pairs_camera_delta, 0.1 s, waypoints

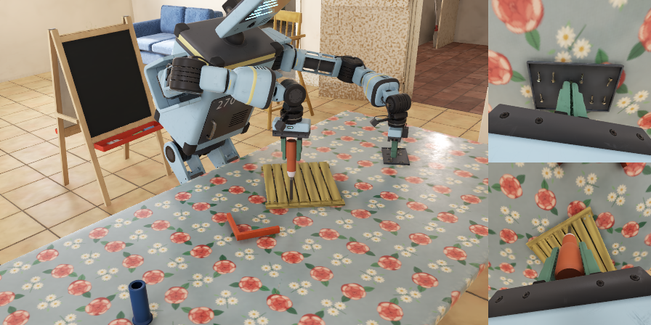R 150 -20 1513, 4 90 43, -96 -8 25, 34. L 587 -33 1879, 6 90 42, 37 -41 83, 2. Base. Camera 810, -4 -90 -43

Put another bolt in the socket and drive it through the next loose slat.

R: position x=+0 y=+5 z=+3 rotation rx=+0.5 ry=+0.0 rz=-0.2 grip=-34 | L: position x=+0 y=+0 z=+0 rotation rx=+0.0 ry=+0.0 rz=-0.1 grip=-1 | base forward=+0 left=+0 turn_left=+0.0
